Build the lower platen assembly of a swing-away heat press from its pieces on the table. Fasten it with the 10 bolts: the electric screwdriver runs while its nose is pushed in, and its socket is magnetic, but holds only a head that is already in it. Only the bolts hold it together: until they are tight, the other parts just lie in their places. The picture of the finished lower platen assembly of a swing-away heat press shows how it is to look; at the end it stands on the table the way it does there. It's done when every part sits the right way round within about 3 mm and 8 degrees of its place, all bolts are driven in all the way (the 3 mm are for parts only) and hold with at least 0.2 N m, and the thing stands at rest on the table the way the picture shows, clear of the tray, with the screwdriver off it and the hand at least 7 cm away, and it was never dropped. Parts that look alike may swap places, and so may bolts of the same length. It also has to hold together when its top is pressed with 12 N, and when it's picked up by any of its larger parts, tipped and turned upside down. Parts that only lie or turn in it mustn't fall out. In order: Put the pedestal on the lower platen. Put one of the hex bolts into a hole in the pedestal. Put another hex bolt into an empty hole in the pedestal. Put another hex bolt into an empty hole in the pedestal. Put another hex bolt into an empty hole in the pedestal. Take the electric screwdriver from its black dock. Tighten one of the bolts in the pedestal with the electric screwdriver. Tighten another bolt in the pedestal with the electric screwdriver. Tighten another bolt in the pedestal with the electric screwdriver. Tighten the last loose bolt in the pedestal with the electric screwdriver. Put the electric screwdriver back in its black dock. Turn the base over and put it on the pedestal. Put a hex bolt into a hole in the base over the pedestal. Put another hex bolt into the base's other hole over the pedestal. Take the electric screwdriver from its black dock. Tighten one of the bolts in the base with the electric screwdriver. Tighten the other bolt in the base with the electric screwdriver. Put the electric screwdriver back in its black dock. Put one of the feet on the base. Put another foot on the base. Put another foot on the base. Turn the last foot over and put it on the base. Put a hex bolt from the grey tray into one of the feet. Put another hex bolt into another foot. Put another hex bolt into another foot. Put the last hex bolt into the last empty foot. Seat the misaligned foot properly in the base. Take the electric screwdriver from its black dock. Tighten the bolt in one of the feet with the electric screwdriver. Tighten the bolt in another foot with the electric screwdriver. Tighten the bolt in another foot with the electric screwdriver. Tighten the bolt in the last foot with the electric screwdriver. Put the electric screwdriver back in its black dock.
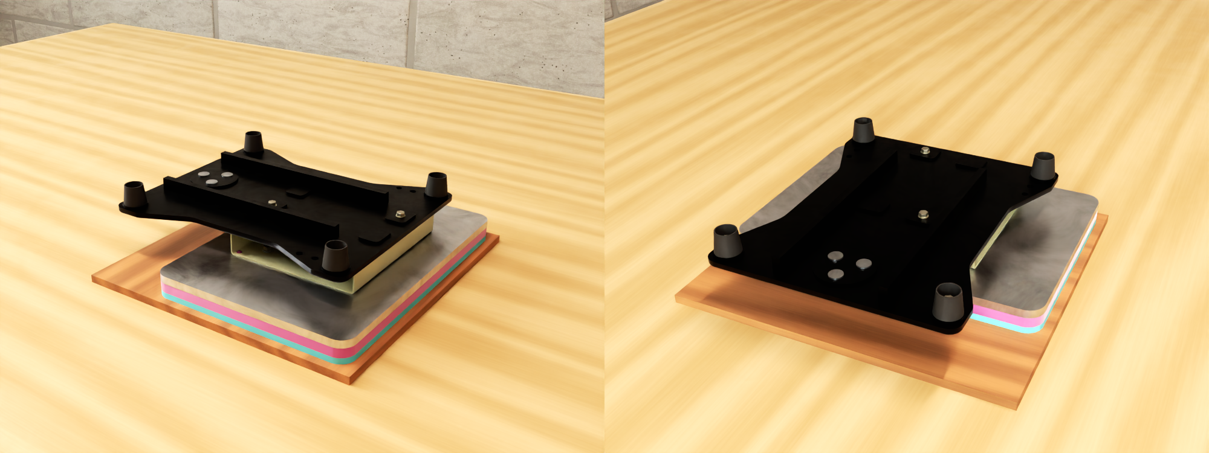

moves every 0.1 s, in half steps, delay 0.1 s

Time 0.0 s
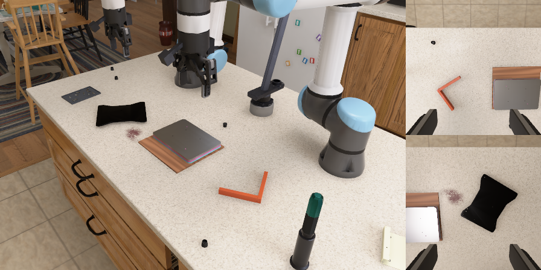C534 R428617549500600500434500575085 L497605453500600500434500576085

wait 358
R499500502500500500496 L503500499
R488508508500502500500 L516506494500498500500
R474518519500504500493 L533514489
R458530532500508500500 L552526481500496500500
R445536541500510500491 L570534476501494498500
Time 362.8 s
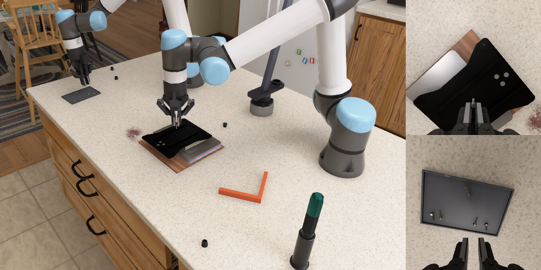C534 R370675606512599494552499585013 L481660502500600500400500495005

R497530503509504515500 L504504517500464500500
R500520500507502510500 L502508516500466500500
R501510498 L502516514502470501500
L503526508502480501500
L504538502500492500500
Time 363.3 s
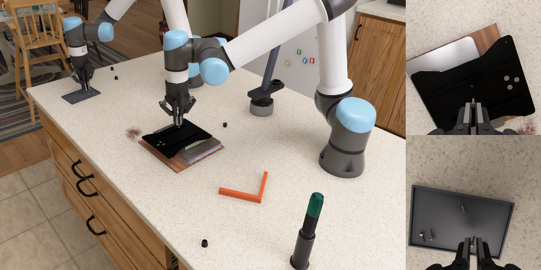C534 R368681607501600500554499584008 L482662507499600501407500463005

L503542497500498500500
L502534496
L501520498
hold
hold
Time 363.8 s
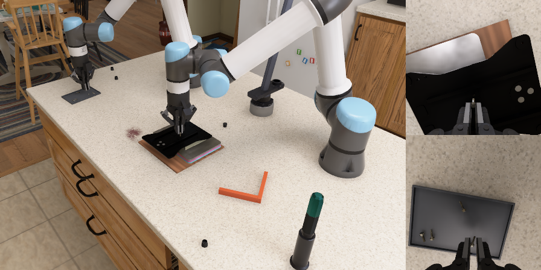C534 R368681607501600501554499584008 L482671506500600501409500459005

hold
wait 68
R500508500500498500500 L499504497
R500520500500496500500 L499508497
R499524502500496500500 L500510500
R499520502 L500508500
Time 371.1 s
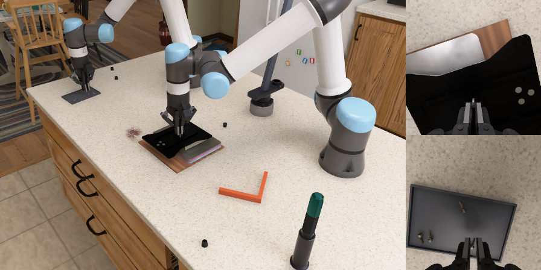C534 R368683607501600500553499585008 L482672506499600501409500459005

R500514500 L500508500
R500510500 L500506500
R500506500
R502504501
R500502500500506500500 L500500500
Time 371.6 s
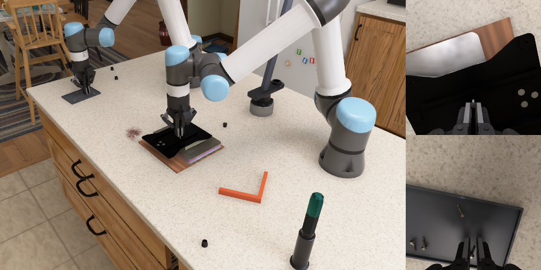C534 R368687607501600500552499585008 L482674506499600501409500459005

R500500500500518500500
R502500501500526500500
R502500501500528500500
R501500503500528500500
R499500502500528500500
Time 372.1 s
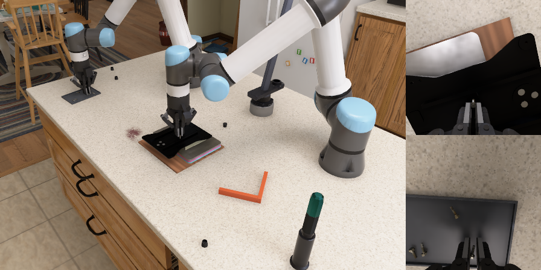C534 R369687608501600500566499575008 L482674506499600501409500459005

R500500500500520500500
hold
hold
hold
hold
hold
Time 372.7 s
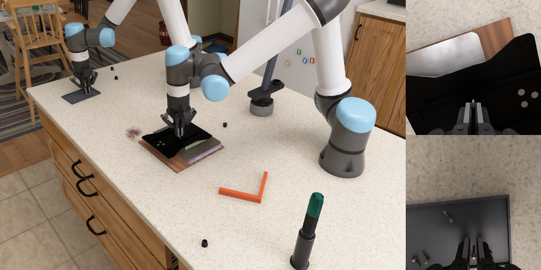C534 R369687608501600500576499565008 L482674506499600501409500459005

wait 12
R500500500500500500492
L500502500
L500506500
L500508500
L500508500
hold
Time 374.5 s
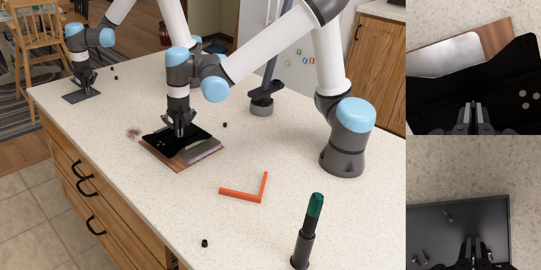C534 R369687608501600500576499565002 L482675506499600501409500459005

L501502498500500500514
R502484501 L501502498500500500506
R503464499
R511450485496500498500
R523446467492498492500
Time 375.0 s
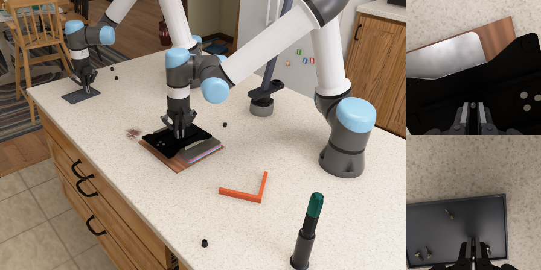C534 R369684608500600500576500565002 L482675506499600501409500459012

R538458443488494488500 L499484502
R553478420483490484500 L499466502
R560490408482490481500 L496446498500506500500
R563494407481490479500 L496436494500514500500
R564494410481490479500 L496448489500524500500
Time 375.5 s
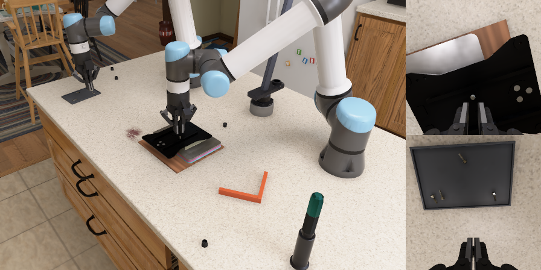C534 R380675591511599490572499570002 L482669506499600501408500461012

R565492411481490479500 L498472484501532498500
R563492412481490479500 L500488480499536497500
R563492412481490479500 L500490480500536500500
R564492410479490478500 L500490480500536500500
R565492411481492479500 L498490479500536500500
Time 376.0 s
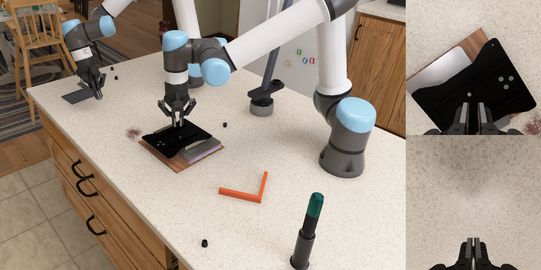C534 R396673567530592476565499576002 L482661502499600501401500489012

R566492409482492477500 L499490478498538499500
R562490409482490477500 L499488478498538499500
R560490408482490477500 L499486478500536500500
R562494409484490476500 L499486478500536500500
R562494409484490476500 L499488478500536500500
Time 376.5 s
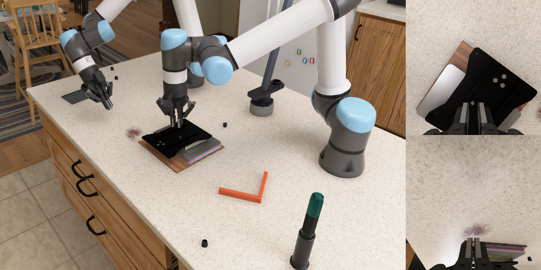C534 R413670542550580466557499582002 L481657496500600500403500524012

R563492412484490476500 L498490479500536500500
R565490413484492476500 L498490479500538500500
R565488413484492476500 L496490479500536500500
R565490411484490476500 L496490479500536500500
R565492413486490476500 L498490479500536500500
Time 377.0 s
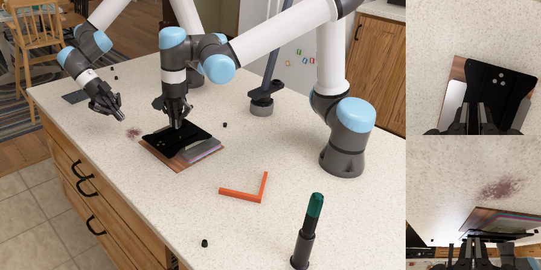C534 R429667518568563462549499587002 L480654490500600501417499556012

R563492412487492475500 L498488479498536499500
R557490411487492475500 L498488479498536499500
R559490410488490473500 L498490479500538500500
R564490410488490473500 L498492479500536500500
R568492421489492475500 L498492479500536500500
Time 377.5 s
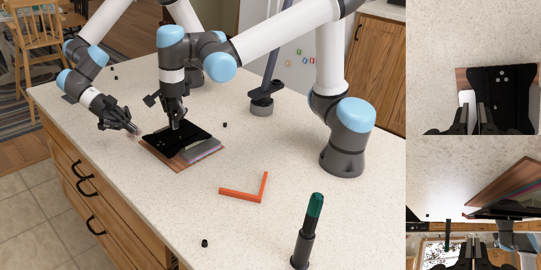C534 R445664494583542463541499591002 L480651484500600500441499581012

R572496431491492476500 L498490479500536500500
R569498447493494477500 L497488481500536500500
R564500465494494480500 L499488482500536500500
R554500478494496484500 L500488480500536500500
R539502486496498489500 L500488480498536499500
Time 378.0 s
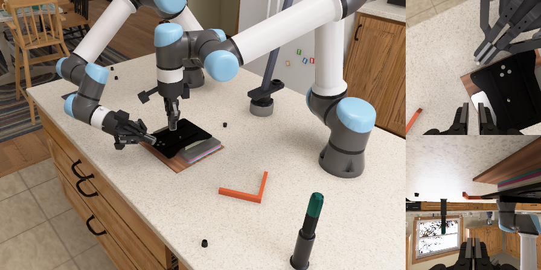C534 R463663477592522467534499594002 L479648479500600501472499596012

R522502494498498495500 L498488479498536499500
L499488478500538500500
L499488478500538500500
R500500500 L498488479500536500500
L495496482500534500500
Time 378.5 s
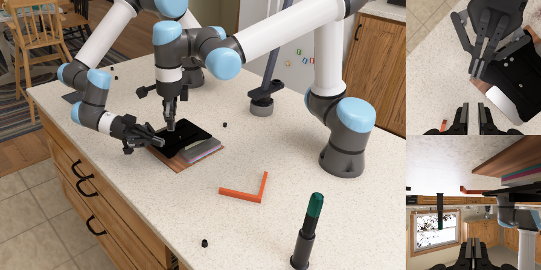C534 R469663476593516468532500595002 L479645473500600500507500600012

L494504484500534500500
L488522497500524500500
L484540512500512500500
L483544519
L487534514500502500500
